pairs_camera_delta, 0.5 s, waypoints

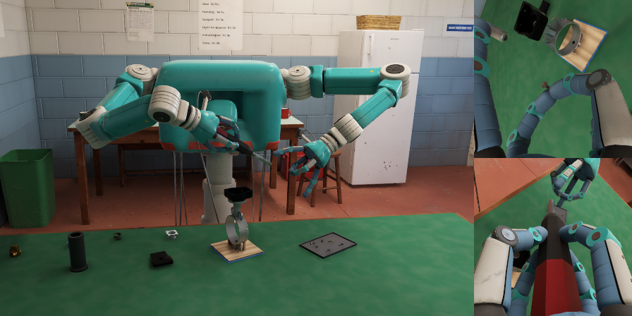R -13 -44 1115, 74 38 55, 36 47 -80, 21, tips 0 -16 123, 17 0 123, 0 18 123, -18 0 122. L 156 47 1219, -78 62 -10, -20 -10 98, 0, tips 0 5 111, 76 0 122, 0 -5 111, -75 0 122. Base. Camera 587, 1 -96 -27

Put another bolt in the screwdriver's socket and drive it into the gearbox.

R: position x=+52 y=-21 z=+7 rotation rx=-14.2 ry=-8.6 rz=+2.0 grip=-15 thumb thumb_x=+1 thumb_y=+21 thumb_z=-13 index index_x=-31 index_y=+4 index_z=-22 middle middle_x=+4 middle_y=-32 middle_z=-22 ring ring_x=+26 ring_y=+4 ring_z=-16 | L: position x=+1 y=+0 z=+0 thumb thumb_x=+0 thumb_y=-7 thumb_z=-5 index index_x=+0 index_y=+0 index_z=+0 middle middle_x=+0 middle_y=+14 middle_z=-13 ring ring_x=+0 ring_y=+0 ring_z=+0 | base forward=+0 left=+0 turn_left=+0.0
